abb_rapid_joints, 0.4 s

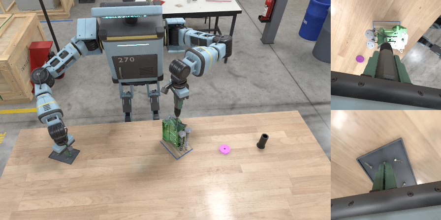R joints 81 52 -90 74 -101 66 -31, 507 -406 15, 0 0 -100, 82 -57 0, 2. L joints 124 40 -97 96 -76 93 -14, 495 207 348, 0 0 -100, -94 -34 0, 31. Torso joints 475. Base. Camera 1338 77 1191, -69 6 -72, 9 100 0
T_ROB_R: MoveAbsJ [80.8,51.9,-90.1,74.2,-100.9,65.7,-30.8], vmax, fine, tool0;
T_ROB_R: g_MoveTo 1.6;
T_ROB_L: MoveAbsJ [124.1,40.3,-96.6,96.3,-76.5,93.1,-14.2], vmax, fine, tool0;
T_ROB_L: g_MoveTo 30.7;
Set_torso [475.4];
Set_base [0.0,0.0,0.0];

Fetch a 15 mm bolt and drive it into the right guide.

T_ROB_R: MoveAbsJ [82.1,53.5,-89.5,77.5,-100.7,67.1,-30.0], vmax, fine, tool0;
T_ROB_R: g_MoveTo 0.0;
T_ROB_L: MoveAbsJ [123.9,40.2,-96.9,96.5,-77.0,92.9,-14.1], vmax, fine, tool0;
T_ROB_L: g_MoveTo 0.0;
